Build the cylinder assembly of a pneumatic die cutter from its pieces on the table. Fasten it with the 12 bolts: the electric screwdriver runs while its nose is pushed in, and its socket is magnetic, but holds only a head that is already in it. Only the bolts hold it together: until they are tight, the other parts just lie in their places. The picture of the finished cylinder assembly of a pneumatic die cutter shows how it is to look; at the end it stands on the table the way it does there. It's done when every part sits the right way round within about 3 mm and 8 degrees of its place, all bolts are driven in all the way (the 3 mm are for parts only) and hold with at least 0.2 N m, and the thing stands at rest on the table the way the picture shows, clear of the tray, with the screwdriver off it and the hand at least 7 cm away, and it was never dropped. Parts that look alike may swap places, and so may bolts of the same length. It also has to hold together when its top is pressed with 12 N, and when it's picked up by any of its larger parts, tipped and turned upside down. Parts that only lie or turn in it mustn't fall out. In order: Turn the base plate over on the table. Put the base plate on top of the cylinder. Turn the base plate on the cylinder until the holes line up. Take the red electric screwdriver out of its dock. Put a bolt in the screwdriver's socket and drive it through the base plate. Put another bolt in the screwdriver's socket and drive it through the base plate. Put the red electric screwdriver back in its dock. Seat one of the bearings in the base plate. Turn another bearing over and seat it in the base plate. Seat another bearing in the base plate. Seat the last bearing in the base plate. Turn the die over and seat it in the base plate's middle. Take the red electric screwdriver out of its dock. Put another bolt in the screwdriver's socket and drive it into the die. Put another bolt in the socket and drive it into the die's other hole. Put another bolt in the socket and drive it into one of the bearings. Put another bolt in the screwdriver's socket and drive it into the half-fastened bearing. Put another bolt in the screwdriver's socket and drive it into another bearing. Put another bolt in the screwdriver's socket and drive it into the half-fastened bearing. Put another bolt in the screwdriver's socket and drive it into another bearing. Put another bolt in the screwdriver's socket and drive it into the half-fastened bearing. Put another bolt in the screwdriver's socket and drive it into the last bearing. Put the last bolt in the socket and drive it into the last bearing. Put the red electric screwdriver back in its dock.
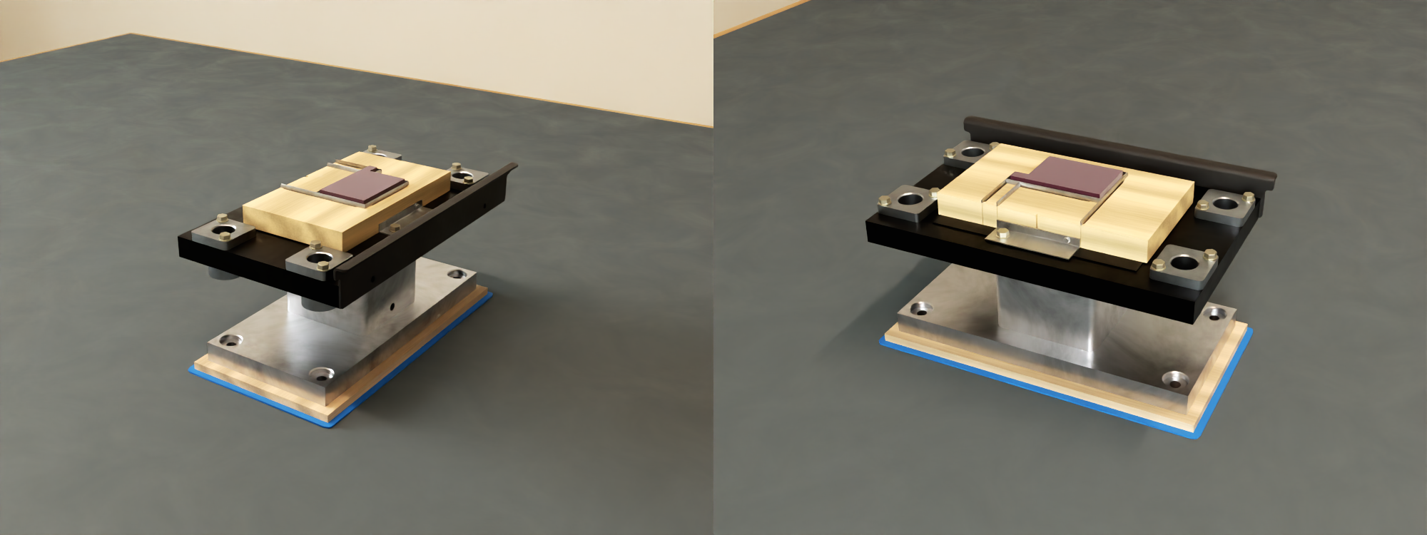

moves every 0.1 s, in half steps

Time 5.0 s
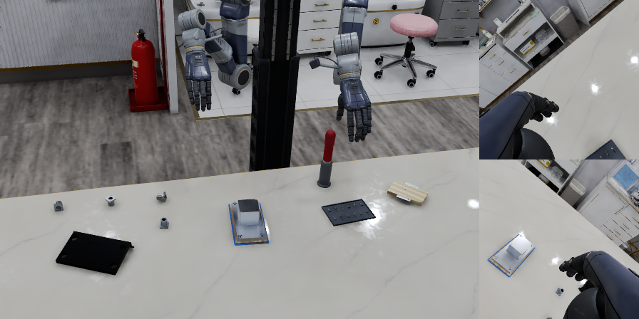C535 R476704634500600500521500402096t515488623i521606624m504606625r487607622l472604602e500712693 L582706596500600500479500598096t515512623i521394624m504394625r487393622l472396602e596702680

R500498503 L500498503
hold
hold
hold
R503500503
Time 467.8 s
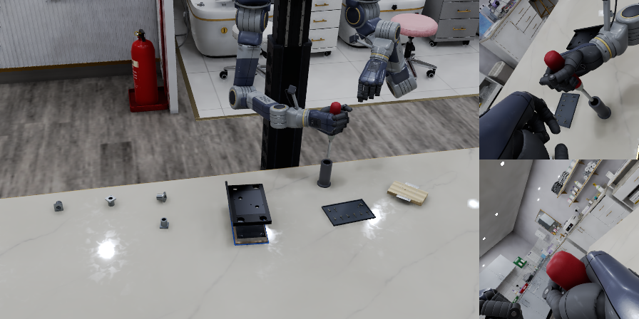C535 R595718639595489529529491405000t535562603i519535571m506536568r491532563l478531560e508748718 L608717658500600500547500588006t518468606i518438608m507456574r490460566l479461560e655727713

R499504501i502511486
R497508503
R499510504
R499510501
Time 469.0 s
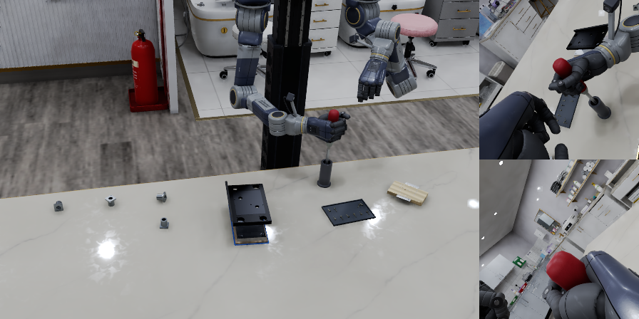C535 R594725639595489529528491405000t535562603i520535571m505536568r491532563l478531560e509748720 L608717658500600500547500588006t518468606i518438608m507456574r490460566l479461560e655727713

R500510503
R500508503r499509492
R500508503
R497510503m500508491
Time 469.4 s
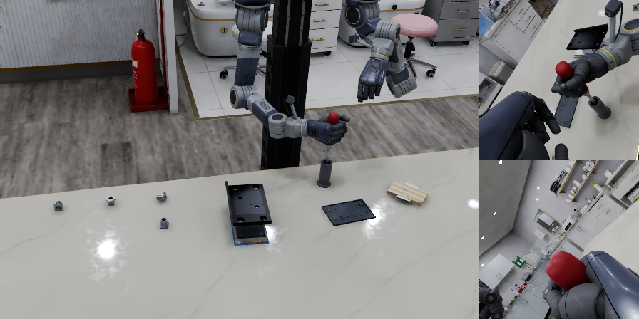C535 R595728639595489529529491405000t535562603i520535571m505536568r491532564l478531560e509749720 L608717658500600500547500588006t518468606i518438608m507456574r490460566l479461560e655727713

R497510503
R499508501
R500508503
R500508503m501508491l501509488
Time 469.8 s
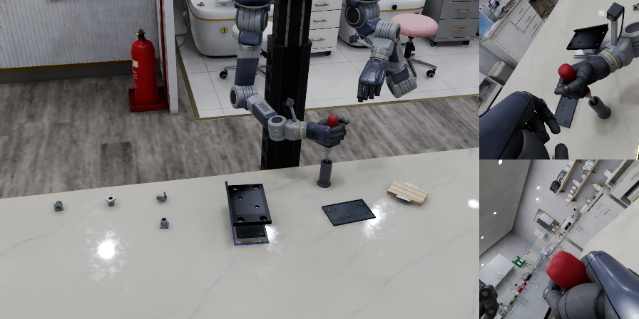C535 R594730639595489529529491405000t535562603i520535571m505536568r491532564l478531560e509749721 L608717658500600500547500588006t518468606i518438608m507456574r490460566l479461560e655727713

R499508501
R499508501
R499508501
R499510501
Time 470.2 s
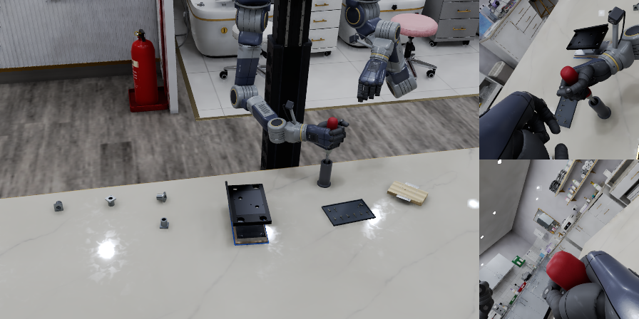C535 R594732639595489529529491405000t535562603i520535571m506536568r491532564l478531560e509749721 L608717658500600500547500588006t518468606i518438608m507456574r490460566l479461560e655727713

R499510501r499509491
R501508501
R501508501497500500500
R499508501
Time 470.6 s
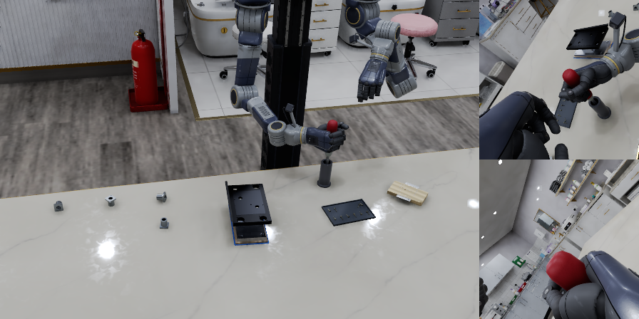C535 R594735639595489529528490405000t535562603i520535571m506536568r491532563l478531560e509749721 L608717658500600500547500588006t518468606i518438608m507456574r490460566l479461560e655727713

R497508503
R499508504m500508492
R500508503
R500508503l500508488
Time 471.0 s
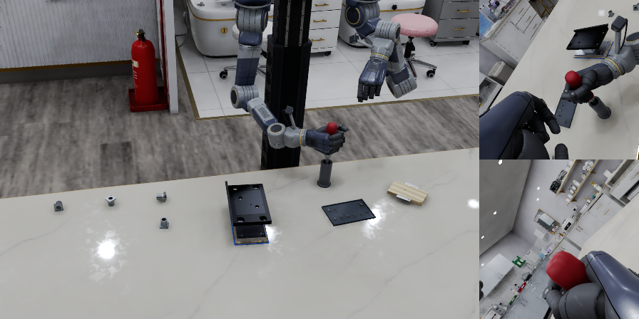C535 R594737639595489529528490405000t535562603i520535571m506536568r491532563l478531560e510749721 L608717658500600500547500588006t518468606i518438608m507456574r490460566l479461560e655727713

R499510501
R499510501
R500508503m499508491
R500508503
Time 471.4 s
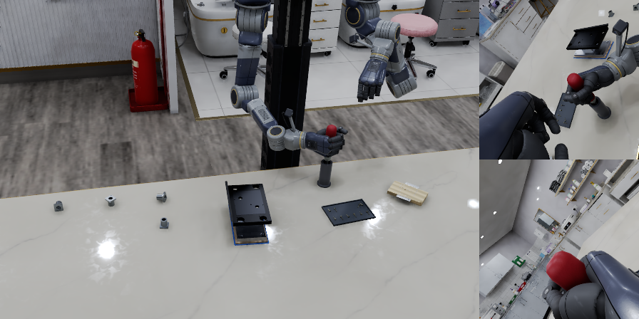C535 R594740639595489530529490405000t535562603i520535571m505536569r491532563l478531560e510749721 L608717658500600500547500588006t518468606i518438608m507456574r490460566l479461560e655727713

R499510504
R497508503m500508491
R497508503
R497508503
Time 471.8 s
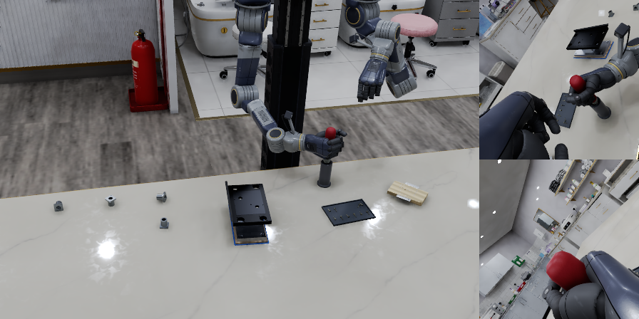C535 R594742639595489529528490405000t535562603i520535571m505536569r491532563l478531560e510749721 L608717658500600500547500588006t518468606i518438608m507456574r490460566l479461560e655727713

R497508503
R499508501
R500510503
R499494501
